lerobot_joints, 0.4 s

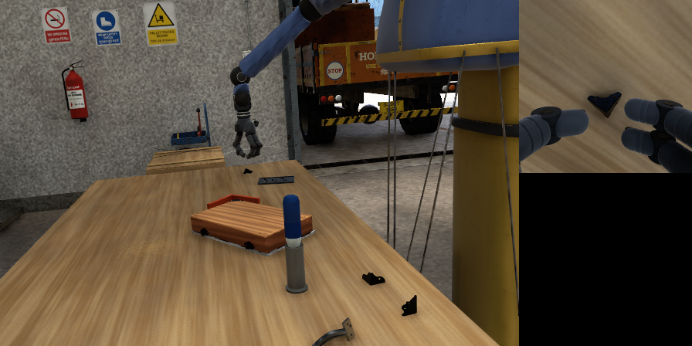R joints 69 80 -108 83 -51 1 -31, 526 -811 834, 0 0 -100, -57 82 0, 31, tips 0 -27 161, 15 27 162, -15 27 162. Torso joints 916. Base. Camera 697 1206 1222, -11 -97 -23, -99 13 -8
{"j1.pos": 69.0, "j2.pos": 80.1, "j3.pos": -107.8, "j4.pos": 82.5, "j5.pos": -51.1, "j6.pos": 0.9, "j7.pos": -31.4, "grip.pos": 20, "thumb_x.pos": 0.0, "thumb_y.pos": -27.1, "thumb_z.pos": 160.9, "index_x.pos": 15.2, "index_y.pos": 26.6, "index_z.pos": 161.8, "middle_x.pos": -15.2, "middle_y.pos": 26.5, "middle_z.pos": 162.0, "t1.pos": 915.5, "forward.pos": 0.0, "left.pos": 0.0, "turn_left.pos": 0.0}

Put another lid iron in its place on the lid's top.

{"j1.pos": 70.9, "j2.pos": 79.4, "j3.pos": -110.3, "j4.pos": 82.4, "j5.pos": -50.4, "j6.pos": 1.0, "j7.pos": 11.4, "grip.pos": 30, "thumb_x.pos": 0.0, "thumb_y.pos": -34.9, "thumb_z.pos": 159.4, "index_x.pos": 15.2, "index_y.pos": 33.8, "index_z.pos": 159.7, "middle_x.pos": -15.2, "middle_y.pos": 33.1, "middle_z.pos": 160.4, "t1.pos": 906.5, "forward.pos": 0.0, "left.pos": 0.0, "turn_left.pos": 0.0}
